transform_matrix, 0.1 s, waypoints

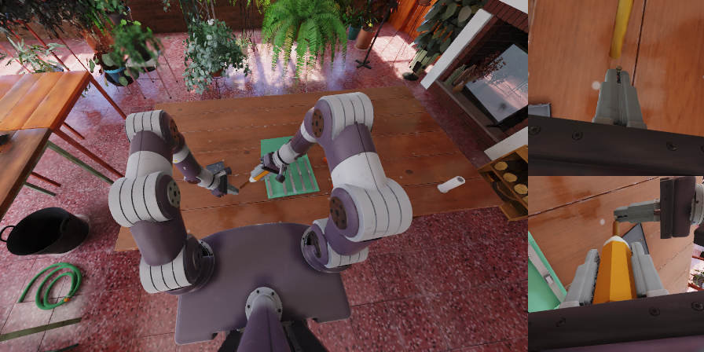R 380 -27 953, 1 65 -76, 1 76 65, 35. L 373 87 839, -1 -57 -82, -100 0 1, 2. Base. Camera 9 -8 1593, 49 -6 -87, -12 -99 0
right matrix: -1.000 0.006 0.006 0.380 0.009 0.763 0.646 -0.027 -0.001 0.646 -0.763 0.953; gripper: 0.035
left matrix: 0.002 -1.000 -0.007 0.373 -0.823 0.002 -0.568 0.087 0.568 0.007 -0.823 0.839; gripper: 0.002
base: 0.000 0.000 0.000

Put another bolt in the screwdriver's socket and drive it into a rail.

right matrix: -1.000 0.005 0.007 0.374 0.008 0.765 0.644 -0.023 -0.002 0.644 -0.765 0.952; gripper: 0.025
left matrix: -0.011 -1.000 -0.009 0.372 -0.822 0.014 -0.569 0.087 0.570 0.001 -0.822 0.838; gripper: 0.000
